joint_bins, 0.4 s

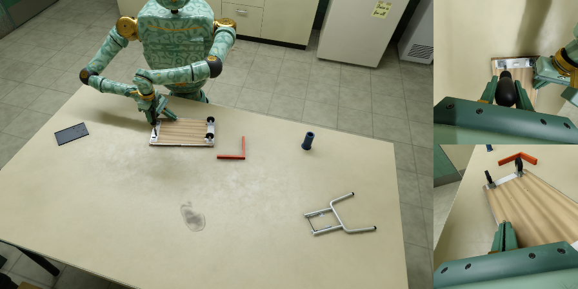R joints 54 46 -79 125 -143 39 -7, 396 -6 790, 21 79 -57, 97 -26 0, 2. L joints 103 -4 -89 70 126 -111 5, 512 -83 908, 0 -1 -100, -97 26 0, 34. Torso joints 231. Base. Camera 1477 246 1854, -65 -2 -76, -4 100 1

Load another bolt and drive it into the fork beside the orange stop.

128 128 128 128 128 128 128 11 130 128 129 128 131 127 129 56 128 128 128 128
